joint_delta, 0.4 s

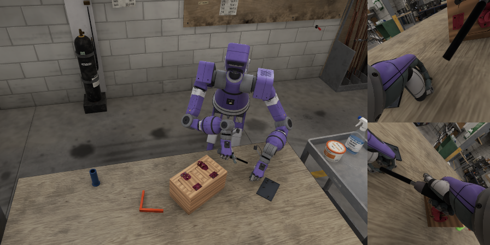R joints 68 12 -58 109 11 -98 38, 486 30 111, 5 -17 -98, 94 35 -1, 0, tips 65 96 78, 21 30 73, 6 27 62, -11 24 58. L joints 29 39 -14 105 41 -54 20, 483 219 -6, 0 -27 -96, -100 9 -2, 0, tips 19 -39 105, 19 -56 107, 6 -45 63, -10 -43 56. Torso joints 418. Base. Camera 1686 42 1386, -75 -17 -64, -25 97 3

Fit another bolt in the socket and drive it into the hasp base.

R393490504455403582643500t499499502i500499495m500502498r500502496 L499500500499500501499500t499502502i500501500m500500501r499500500 B500500500
